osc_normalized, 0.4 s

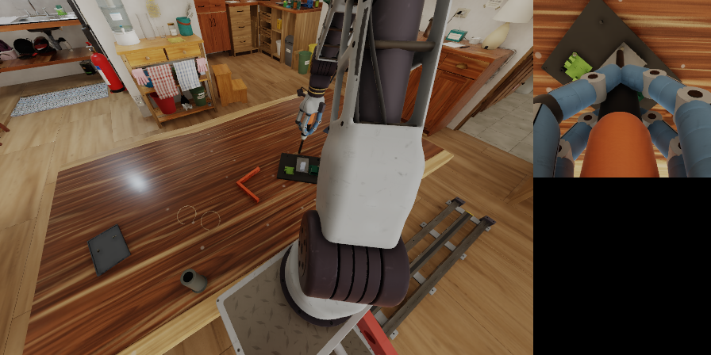R 705 -345 941, 3 4 -100, 0 -100 -4, 0, tips 19 -6 145, 18 6 146, -18 6 146, -18 -10 146. Base. Head -34 50. Camera 273 147 1383, 53 -36 -77, -56 -83 0

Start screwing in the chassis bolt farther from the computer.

[-0.145, -0.051, 0.030, 0.245, -0.129, -0.895, 1.00, 0.000, 0.000, 0.000, 0.000, 0.000, 0.000, 0.000, 0.000, 0.000, 0.000, 0.000, 0.000, 0.000, 0.000, 0.000, 0.000, 0.000]
